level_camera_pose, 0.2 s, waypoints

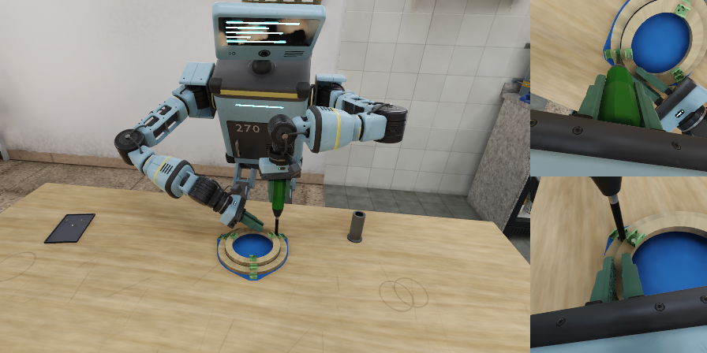R -4 617 816, 83 54 -10, -12 0 -99, 10. L 51 495 798, 0 100 1, -98 0 -17, 34. Base. Camera 656, 1 47 88, 100 -2 0
R499654454583554490488500401010 L513624449500600501402500483034 B500500500

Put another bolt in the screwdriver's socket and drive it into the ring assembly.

R499655454583555490488500401010 L513622449499600501402500483000
